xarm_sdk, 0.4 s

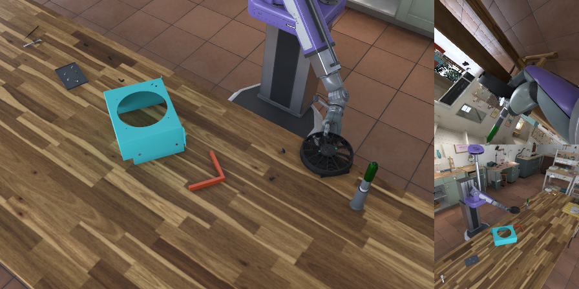R 423 447 20, 83 27 48, 46 14 -88, 1, tips 16 39 121, 20 60 122, 5 49 120, -13 65 119, -27 61 108. Base. Camera 1576 777 1344, -51 -37 -77, -59 81 0
arm.set_servo_cartesian([423.3, 446.9, 20.3, -61.1, -0.4, -72.3])
arm.set_gripper_position(9)
arm.move_thumb(15.9, 38.6, 120.8)
arm.move_index(20.4, 60.2, 122.3)
arm.move_middle(4.7, 49.0, 120.4)
arm.move_ring(-12.5, 64.6, 118.9)
arm.move_little(-27.5, 61.2, 108.0)
base.move(0.0, 0.0, 0.0)

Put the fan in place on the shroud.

arm.set_servo_cartesian([423.8, 447.2, 49.0, -60.9, -0.2, -72.3])
arm.set_gripper_position(0)
arm.move_thumb(18.7, 63.1, 108.6)
arm.move_index(20.1, 45.3, 117.5)
arm.move_middle(5.0, 47.8, 119.9)
arm.move_ring(-11.7, 61.4, 118.0)
arm.move_little(-27.4, 56.4, 107.0)
